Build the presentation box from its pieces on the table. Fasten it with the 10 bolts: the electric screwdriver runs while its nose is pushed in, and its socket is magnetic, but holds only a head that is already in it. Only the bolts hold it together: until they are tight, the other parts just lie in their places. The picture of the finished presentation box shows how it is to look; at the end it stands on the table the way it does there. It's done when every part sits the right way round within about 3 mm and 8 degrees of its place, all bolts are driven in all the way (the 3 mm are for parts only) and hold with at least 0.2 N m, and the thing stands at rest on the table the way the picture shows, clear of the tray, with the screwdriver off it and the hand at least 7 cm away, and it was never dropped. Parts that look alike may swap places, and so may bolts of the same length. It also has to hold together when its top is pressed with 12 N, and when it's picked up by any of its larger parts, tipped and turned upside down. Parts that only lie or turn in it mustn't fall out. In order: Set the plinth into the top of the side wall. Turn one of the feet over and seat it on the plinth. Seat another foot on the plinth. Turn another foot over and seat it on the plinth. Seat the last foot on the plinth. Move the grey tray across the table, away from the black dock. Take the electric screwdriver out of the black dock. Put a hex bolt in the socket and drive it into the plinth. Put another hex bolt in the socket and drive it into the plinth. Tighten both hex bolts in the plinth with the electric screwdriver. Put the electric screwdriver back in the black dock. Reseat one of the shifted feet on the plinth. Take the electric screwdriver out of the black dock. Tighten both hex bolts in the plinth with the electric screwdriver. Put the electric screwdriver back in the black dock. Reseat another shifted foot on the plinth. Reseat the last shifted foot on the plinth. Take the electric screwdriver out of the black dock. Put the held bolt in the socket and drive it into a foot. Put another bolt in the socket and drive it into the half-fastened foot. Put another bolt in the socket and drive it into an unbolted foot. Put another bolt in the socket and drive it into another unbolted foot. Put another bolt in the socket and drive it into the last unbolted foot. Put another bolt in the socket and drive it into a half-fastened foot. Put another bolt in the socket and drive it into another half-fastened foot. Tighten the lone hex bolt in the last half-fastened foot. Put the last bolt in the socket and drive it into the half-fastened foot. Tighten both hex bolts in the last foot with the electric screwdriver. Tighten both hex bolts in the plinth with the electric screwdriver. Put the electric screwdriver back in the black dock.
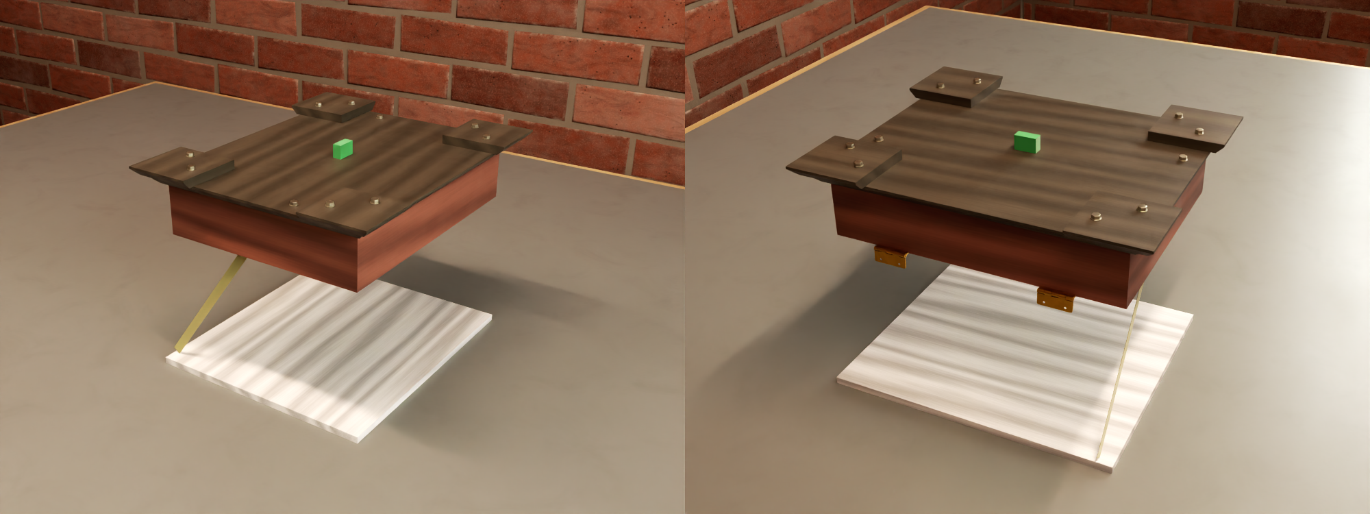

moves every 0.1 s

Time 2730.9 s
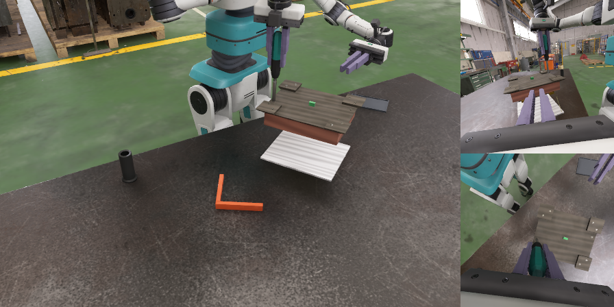C537 R534626526502600507592501462027e461575503 L596648565431514429428500569013e611637681

R501496500499491500500
R500497500499478499500
R499498500498465499500
R499499500498458500500e506499500
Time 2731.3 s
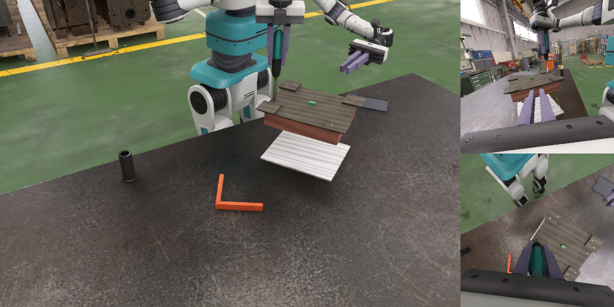C537 R534625526501600506600499501027e463575502 L596648565431514429428500569013e611637681

R500499500498454501500
R500499499499452501500
R500499499499452501500
R499499499500453501500e506500499
